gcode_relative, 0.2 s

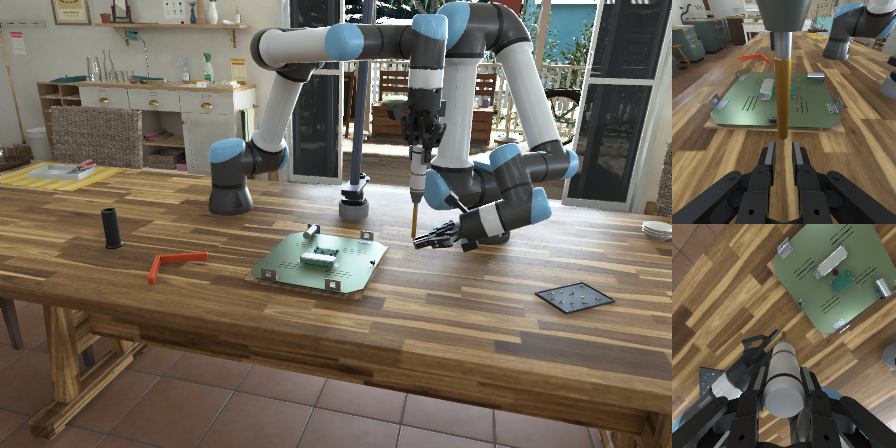R 368 240 1072, 1 -1 -100, -68 -73 0, 35. L 369 267 851, 0 -90 -43, -100 0 0, 18. Camera 1522 347 1338, -90 -24 -37, -26 96 1

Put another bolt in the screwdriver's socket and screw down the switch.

T1 G91 G1 X4.5 Y-24.1 Z-0.9 A0.0 B0.0 C0.0 S22.9
T2 G91 G1 X0.6 Y5.3 Z2.1 A0.5 B0.1 C0.0 S10.0
